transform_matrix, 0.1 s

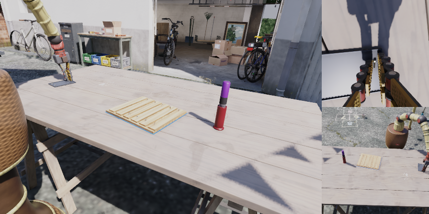R 711 298 24, 15 -4 -99, 96 -23 16, 10. Base. Camera -214 -897 437, 82 40 -41, 45 -89 4
matrix: 0.234 0.960 0.152 0.711 0.972 -0.230 -0.042 0.298 -0.005 0.158 -0.987 0.024; gripper: 0.010
base: 0.000 0.000 0.000

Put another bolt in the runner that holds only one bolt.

matrix: 0.233 0.961 0.151 0.711 0.972 -0.229 -0.041 0.298 -0.005 0.156 -0.988 0.022; gripper: 0.007
